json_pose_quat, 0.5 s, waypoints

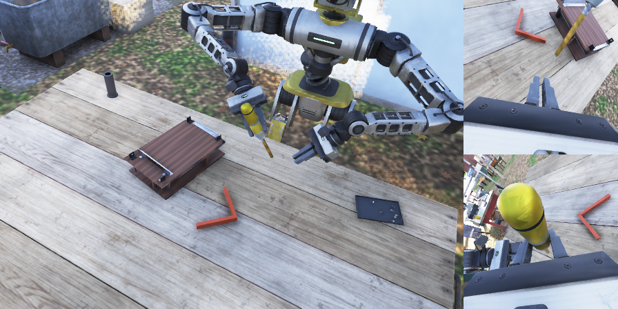R 512 -64 255, 53 65 -55, 45 -76 -46, 33. L 453 66 146, 35 -61 -71, -77 -62 15, 7. Base. Camera 1273 182 921, -66 -28 -70, -44 90 6
{"right": {"position": [0.512, -0.064, 0.255], "rotation": [0.318, -0.871, -0.131, -0.351], "gripper": 0.033}, "left": {"position": [0.453, 0.066, 0.146], "rotation": [0.227, 0.846, -0.371, 0.308], "gripper": 0.007}, "base": [0.000, 0.000, 0.000]}

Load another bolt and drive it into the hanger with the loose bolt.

{"right": {"position": [0.557, -0.175, 0.257], "rotation": [0.201, -0.906, -0.045, -0.371], "gripper": 0.024}, "left": {"position": [0.443, 0.142, 0.129], "rotation": [0.247, 0.956, -0.026, 0.155], "gripper": 0.009}}
